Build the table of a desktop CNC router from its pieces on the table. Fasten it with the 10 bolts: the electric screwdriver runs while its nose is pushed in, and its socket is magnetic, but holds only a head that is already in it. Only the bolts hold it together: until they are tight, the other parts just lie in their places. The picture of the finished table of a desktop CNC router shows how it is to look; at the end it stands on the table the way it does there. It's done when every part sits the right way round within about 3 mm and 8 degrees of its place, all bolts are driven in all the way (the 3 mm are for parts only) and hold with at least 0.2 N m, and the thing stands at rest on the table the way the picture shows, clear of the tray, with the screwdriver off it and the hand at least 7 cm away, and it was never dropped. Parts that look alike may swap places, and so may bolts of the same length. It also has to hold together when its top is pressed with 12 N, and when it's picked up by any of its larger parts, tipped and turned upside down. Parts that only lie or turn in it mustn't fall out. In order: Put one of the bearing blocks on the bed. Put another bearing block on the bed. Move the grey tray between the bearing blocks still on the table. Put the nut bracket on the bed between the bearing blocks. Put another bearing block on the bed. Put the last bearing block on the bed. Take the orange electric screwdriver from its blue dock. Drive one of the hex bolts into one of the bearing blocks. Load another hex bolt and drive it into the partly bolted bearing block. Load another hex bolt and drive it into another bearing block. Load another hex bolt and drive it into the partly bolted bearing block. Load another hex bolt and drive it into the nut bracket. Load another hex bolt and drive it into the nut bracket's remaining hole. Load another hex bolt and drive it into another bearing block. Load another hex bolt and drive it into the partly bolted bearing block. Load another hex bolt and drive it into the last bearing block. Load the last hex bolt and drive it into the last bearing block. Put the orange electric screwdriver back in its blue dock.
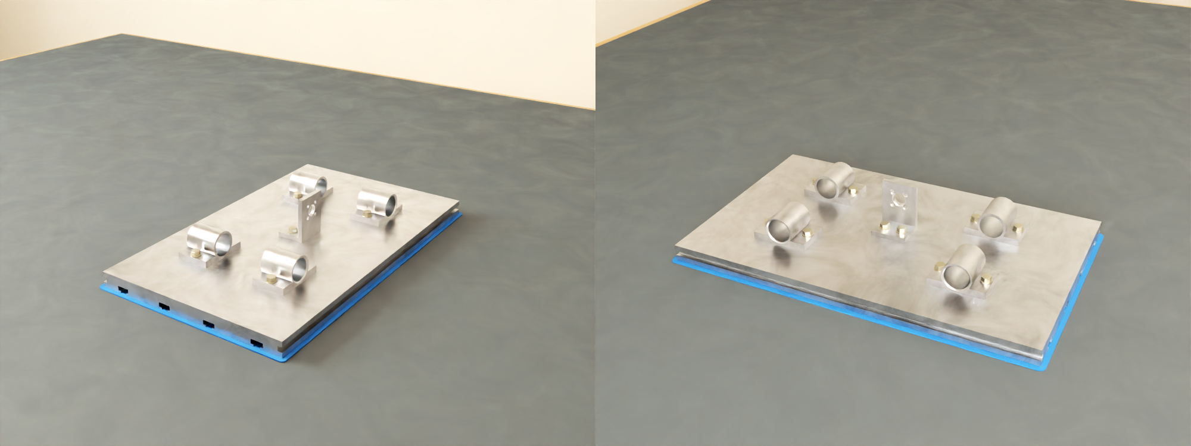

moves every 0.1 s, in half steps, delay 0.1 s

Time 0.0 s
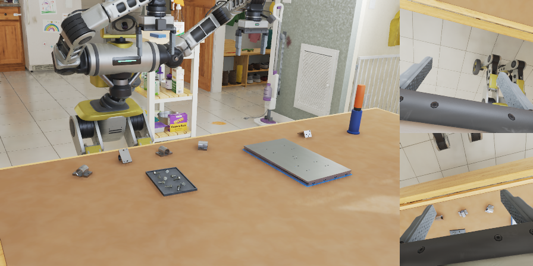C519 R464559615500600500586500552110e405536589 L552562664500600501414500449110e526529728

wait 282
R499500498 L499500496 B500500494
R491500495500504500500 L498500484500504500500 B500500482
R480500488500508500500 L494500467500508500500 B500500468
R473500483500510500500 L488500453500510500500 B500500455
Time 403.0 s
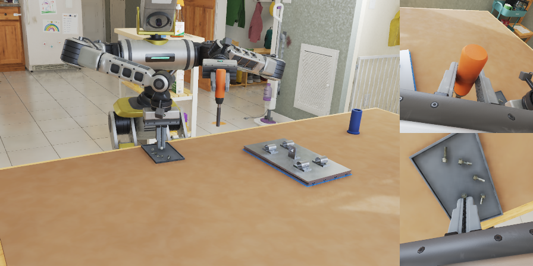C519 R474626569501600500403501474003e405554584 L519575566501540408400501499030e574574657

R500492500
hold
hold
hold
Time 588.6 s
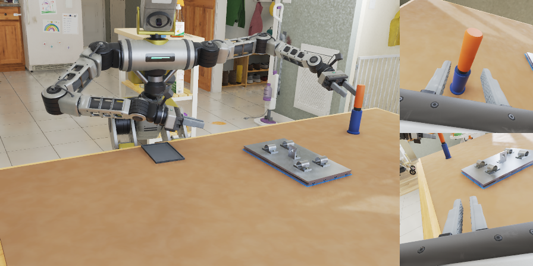C519 R508611586596523514514501401014e384596591 L649593647548538421415500448052e572560737

L486484524
L495492509
hold
hold
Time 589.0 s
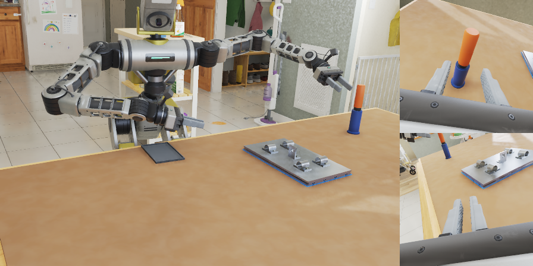C519 R508611586596523514514501401014e384596591 L646590651548538421414500448052e567558743

hold
hold
hold
hold
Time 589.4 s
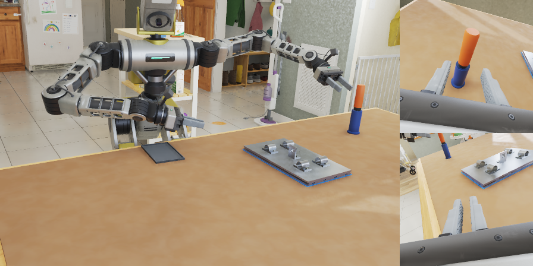C519 R508611586596523514514501401014e384596591 L647590651548538421414500448052e567558743

hold
hold
hold
hold
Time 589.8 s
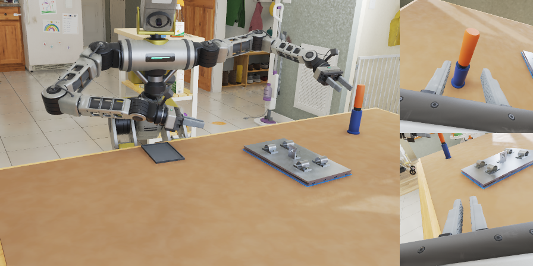C519 R508611586596523514514501401014e384596591 L647590651548538421414500448052e567558743

done
